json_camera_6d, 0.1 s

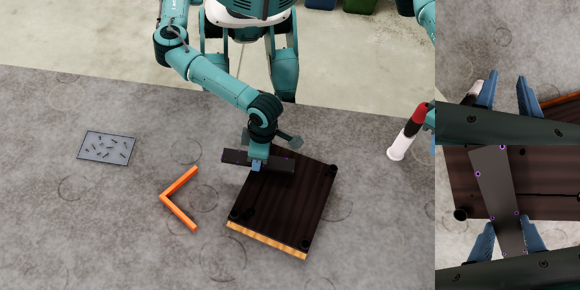R 102 36 1136, -1 53 84, -18 83 -53, 39. L 507 2 1002, 15 69 71, -81 49 -31, 29. Base. Camera 1830, 0 -54 -84
{"right": {"position": [0.102, 0.036, 1.136], "rotation": [0.984, 0.156, -0.088, -0.179, 0.830, -0.528], "gripper": 0.039}, "left": {"position": [0.507, 0.002, 1.002], "rotation": [0.567, 0.526, -0.634, -0.811, 0.495, -0.314], "gripper": 0.029}, "base": [0.000, 0.000, 0.000]}

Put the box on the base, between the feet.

{"right": {"position": [0.150, 0.032, 1.134], "rotation": [0.949, 0.264, -0.170, -0.314, 0.798, -0.515], "gripper": 0.020}, "left": {"position": [0.507, 0.002, 1.002], "rotation": [0.568, 0.525, -0.633, -0.809, 0.498, -0.313], "gripper": 0.029}, "base": [0.000, 0.000, 0.000]}
